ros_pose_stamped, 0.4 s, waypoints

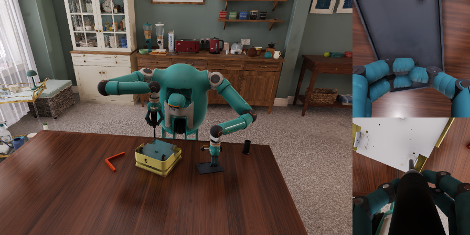R 308 -135 234, -1 -3 -100, 8 -100 3, 21, tips 0 -19 146, 12 21 146, -12 17 147. L 407 234 23, 0 0 -100, -100 -5 0, 0, tips 0 5 129, 12 -5 130, -12 -4 130. Base. Camera 1551 108 922, -89 -8 -46, -9 100 1
right_pose: {position: {x: 0.3076, y: -0.1354, z: 0.2341}, orientation: {x: 0.999, y: 0.042, z: -0.003, w: 0.014}}
right_gripper: {position: 0.0214}
right_thumb: {thumb_x: 0.0000, thumb_y: -0.0194, thumb_z: 0.1456}
right_index: {index_x: 0.0115, index_y: 0.0213, index_z: 0.1464}
right_middle: {middle_x: -0.0115, middle_y: 0.0168, middle_z: 0.1466}
left_pose: {position: {x: 0.4069, y: 0.2342, z: 0.0229}, orientation: {x: 0.725, y: -0.689, z: -0.002, w: 0.000}}
left_gripper: {position: 0.0000}
left_thumb: {thumb_x: 0.0000, thumb_y: 0.0049, thumb_z: 0.1286}
left_index: {index_x: 0.0115, index_y: -0.0046, index_z: 0.1298}
left_middle: {middle_x: -0.0115, middle_y: -0.0044, middle_z: 0.1297}
base: {forward: 0.0000, left: 0.0000, turn_left: 0.000}

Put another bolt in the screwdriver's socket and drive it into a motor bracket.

right_pose: {position: {x: 0.3078, y: -0.1355, z: 0.2346}, orientation: {x: 0.999, y: 0.043, z: -0.009, w: 0.009}}
right_gripper: {position: 0.0065}
right_thumb: {thumb_x: 0.0000, thumb_y: 0.0115, thumb_z: 0.1287}
right_index: {index_x: 0.0115, index_y: -0.0069, index_z: 0.1323}
right_middle: {middle_x: -0.0115, middle_y: -0.0022, middle_z: 0.1385}
left_pose: {position: {x: 0.4068, y: 0.2337, z: 0.0331}, orientation: {x: 0.725, y: -0.689, z: -0.002, w: 0.001}}
left_thumb: {thumb_x: 0.0000, thumb_y: 0.0034, thumb_z: 0.1277}
left_index: {index_x: 0.0115, index_y: -0.0029, index_z: 0.1289}
left_middle: {middle_x: -0.0115, middle_y: -0.0037, middle_z: 0.1294}
base: {forward: 0.0002, left: -0.0004, turn_left: 0.000}
